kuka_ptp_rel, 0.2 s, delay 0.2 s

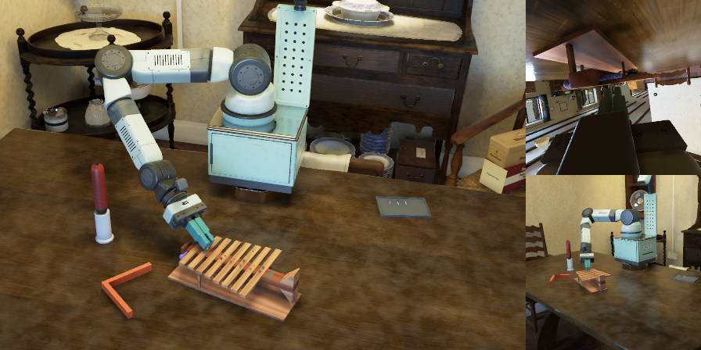R joints 76 85 48 123 51 11 14, 410 -38 82, 50 74 -45, -84 55 -3, 6. Camera 1684 339 1072, -84 -16 -51, -21 98 4

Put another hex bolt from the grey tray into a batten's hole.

PTP_REL {A1 -2.24, A2 -1.94, A3 -1.89, A4 -1.31, A5 -0.97, A6 3.50, A7 1.28}
GRIP(0.0)
